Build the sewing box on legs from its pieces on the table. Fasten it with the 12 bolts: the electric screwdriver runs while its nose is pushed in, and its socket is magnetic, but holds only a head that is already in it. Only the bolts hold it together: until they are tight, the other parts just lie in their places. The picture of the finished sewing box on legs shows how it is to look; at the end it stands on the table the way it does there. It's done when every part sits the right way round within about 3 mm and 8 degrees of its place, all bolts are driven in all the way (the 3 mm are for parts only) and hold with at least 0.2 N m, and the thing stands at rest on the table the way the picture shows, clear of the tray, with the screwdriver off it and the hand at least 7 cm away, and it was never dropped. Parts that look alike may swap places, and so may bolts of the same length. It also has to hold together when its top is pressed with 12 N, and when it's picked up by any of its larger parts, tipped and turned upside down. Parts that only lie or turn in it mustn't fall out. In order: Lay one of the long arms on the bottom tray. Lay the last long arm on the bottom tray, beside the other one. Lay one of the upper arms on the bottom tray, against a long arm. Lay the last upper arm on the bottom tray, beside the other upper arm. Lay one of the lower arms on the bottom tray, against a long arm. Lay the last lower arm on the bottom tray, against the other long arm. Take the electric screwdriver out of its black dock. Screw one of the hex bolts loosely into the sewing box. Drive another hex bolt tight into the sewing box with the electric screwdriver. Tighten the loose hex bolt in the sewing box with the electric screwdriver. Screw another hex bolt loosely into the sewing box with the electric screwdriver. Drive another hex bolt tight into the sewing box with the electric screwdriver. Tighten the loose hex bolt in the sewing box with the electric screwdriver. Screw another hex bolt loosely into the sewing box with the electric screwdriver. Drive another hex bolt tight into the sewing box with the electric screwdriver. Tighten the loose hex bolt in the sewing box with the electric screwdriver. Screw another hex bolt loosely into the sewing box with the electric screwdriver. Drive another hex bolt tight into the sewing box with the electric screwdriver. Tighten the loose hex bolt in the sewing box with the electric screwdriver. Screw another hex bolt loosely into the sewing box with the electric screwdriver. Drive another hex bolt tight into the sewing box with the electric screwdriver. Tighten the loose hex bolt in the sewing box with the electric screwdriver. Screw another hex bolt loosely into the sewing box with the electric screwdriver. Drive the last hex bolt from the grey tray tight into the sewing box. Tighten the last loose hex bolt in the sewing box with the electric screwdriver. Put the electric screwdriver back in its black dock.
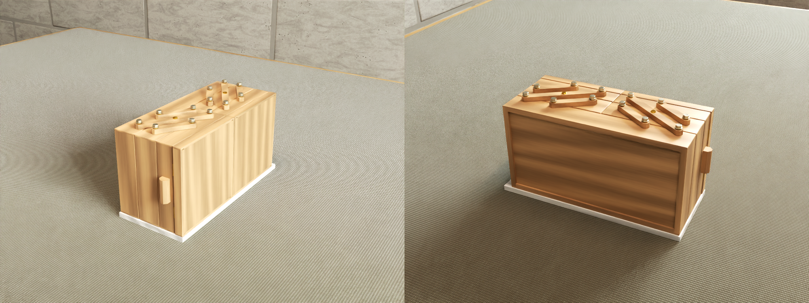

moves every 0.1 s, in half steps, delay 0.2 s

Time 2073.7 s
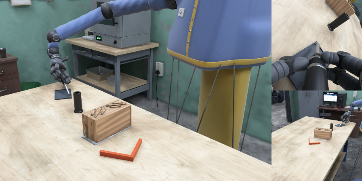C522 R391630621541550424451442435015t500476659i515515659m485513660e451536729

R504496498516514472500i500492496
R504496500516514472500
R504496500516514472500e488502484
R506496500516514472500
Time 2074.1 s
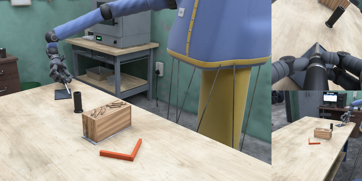C522 R391630621544550425434462435015t500476659i515515658m485513660e449537727

R506494500516514472500
R504494498516516474500
R506498498516514474500
R506496500516514472500
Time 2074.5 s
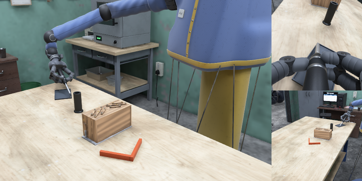C522 R392630621546550426421485441015t500476659i515515658m485513660e449538726

R504496500516514472500
R506498500516516472500
R506498498516516472500e488500482
R506496500516514472500m500490495e484490480
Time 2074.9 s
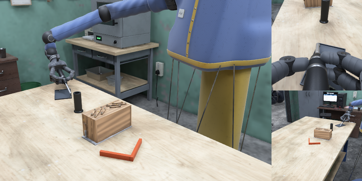C522 R392631621548549427414510450015t500477659i515515658m485513660e448540724

R504494500516514474500
R506498500516514474500e488498484
R506496500516514472500e486492482
R504496500516516472500
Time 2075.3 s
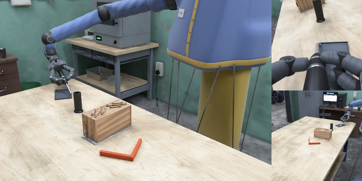C522 R393631622550547427414533462015t500477659i515515658m485514660e446539722

R506498500516514474500e490498484
R506496500514512478500e488490484
R504496498512510482500
R504496500508508486500
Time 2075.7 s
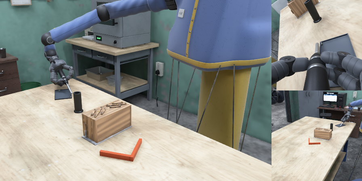C522 R393631622551546427419554476015t500477659i515515658m485514660e445537721

R504496500504504492500
R504496500502502498500
hold
hold
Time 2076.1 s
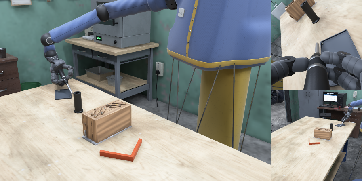C522 R393631622552545427422560482015t500477659i515516658m485514660e445538720

Rt500512494
Ri500491496
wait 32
Rm500489494
hold
hold
hold
hold
hold
hold
hold
hold
hold
hold
hold
hold
hold
hold
hold
hold
hold
hold
hold
Rt500511495
hold
hold
hold
hold
hold
hold
hold
hold
hold
hold
hold
hold
hold
hold
hold
hold
hold
hold
hold
hold
hold
hold
hold
hold
Ri500491495
hold
hold
hold
hold
hold
hold
hold
hold
hold
hold
hold
R502496498
R496500498
R490504498502502502500
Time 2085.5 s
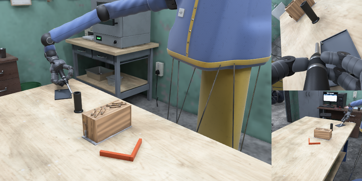C522 R393631622552545427422560482015t500477659i515515658m485514660e445538720

R488506498502504502500
R488508500500504502500m500489493
R494508500
R502508496
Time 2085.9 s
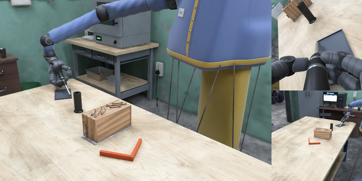C522 R390633622550546426421559484015t500477659i515515658m485514660e444539719

R508504496502500502500
R512500496
R514498498m500490494
R516498498
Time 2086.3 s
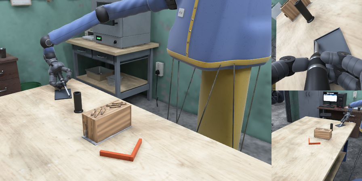C522 R391635621549546426421559484015t500477658i515515658m485513660e444540719

hold
hold
R504496498
hold
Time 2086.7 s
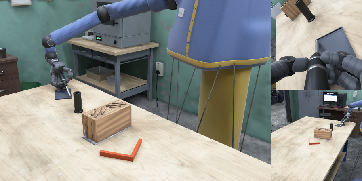C522 R392635621549546426421559484015t500477658i515515658m485514660e446541720

Ri500491496
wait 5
Rm500489493
hold
R504496498
hold
hold
R504496496
Rt500511496e492496492
R504496500
hold
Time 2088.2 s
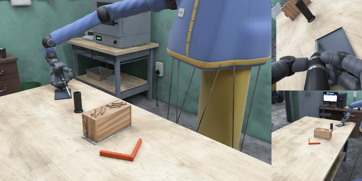C522 R392635621549546426421559484015t500477658i515515658m485514660e446540721

hold
hold
hold
hold
hold
hold
Ri500491497
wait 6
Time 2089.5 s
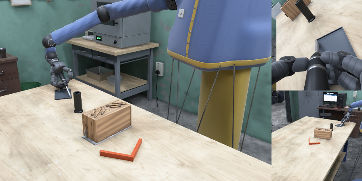C522 R392635621549546426421559484015t500477659i515515658m485514660e446540721

hold
hold
hold
hold
Rm500488492
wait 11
Ri500492497
hold
hold
hold
hold
hold
R504496498500500504500
R504496498494494514500
R506494496490488524500
